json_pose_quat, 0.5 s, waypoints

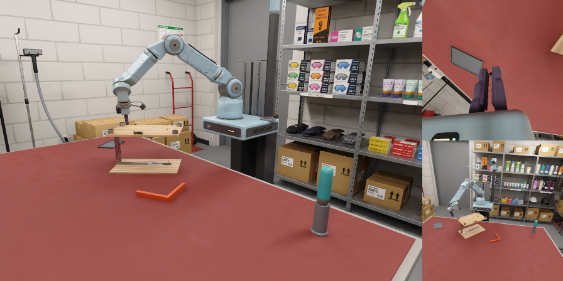R 580 -253 171, -18 -23 -96, 32 90 -28, 7. Base. Camera 1221 1089 450, -66 -71 -26, -73 68 1
{"arm": {"position": [0.580, -0.253, 0.171], "rotation": [0.069, -0.175, -0.973, 0.132], "gripper": 0.007}, "base": [0.000, 0.000, 0.000]}

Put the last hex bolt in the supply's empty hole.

{"arm": {"position": [0.598, -0.177, 0.210], "rotation": [0.133, 0.116, -0.962, 0.209], "gripper": 0.008}}
